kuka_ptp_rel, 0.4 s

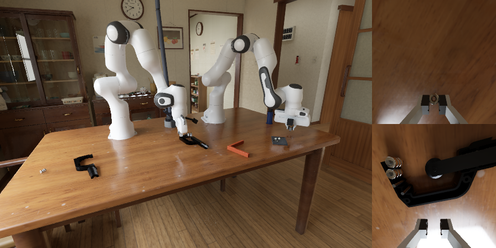R joints 13 17 29 152 -26 15 -17, 336 -54 819, -2 1 -100, 99 -13 -2, 19. L joints -13 31 -18 128 -9 23 -79, 509 647 794, -12 18 -98, 87 50 -1, 13. Camera 1354 -440 1218, -88 37 -30, 39 92 -3

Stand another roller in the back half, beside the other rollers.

R: PTP_REL {A1 -8.93, A2 -2.31, A3 -3.20, A4 2.29, A5 4.47, A6 -1.16, A7 -2.58}
R: GRIP(25.5)
L: PTP_REL {A1 -30.89, A2 0.27, A3 26.15, A4 -1.61, A5 24.30, A6 3.33, A7 -30.48}
L: GRIP(0.0)
